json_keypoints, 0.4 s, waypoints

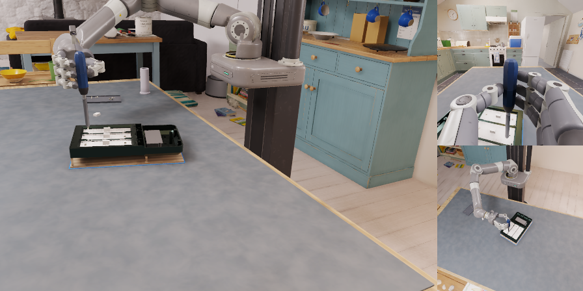R 683 228 237, 1 100 -8, 100 -1 -4, 21, tips 0 -24 175, 30 20 178, 0 20 178, -30 20 178. Base. Camera 809 1403 490, -40 -84 -37, -91 41 5
{"arm": {"points": [682.5, 108.2, 246.7, 662.7, 228.0, 238.3, 703.6, 227.6, 236.5], "thumb": [0.0, -24.0, 175.4], "index": [30.3, 20.2, 177.9], "middle": [0.0, 20.2, 177.8], "ring": [-30.3, 20.4, 178.2]}, "base": [0.0, 0.0, 0.000]}

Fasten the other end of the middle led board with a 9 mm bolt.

{"arm": {"points": [683.0, 117.5, 230.6, 670.4, 237.5, 226.8, 696.5, 237.4, 226.7], "thumb": [0.0, -5.6, 168.5], "index": [30.3, 9.3, 174.0], "middle": [0.0, 9.7, 174.9], "ring": [-30.3, 10.4, 175.0]}, "base": [0.0, 0.0, -0.001]}
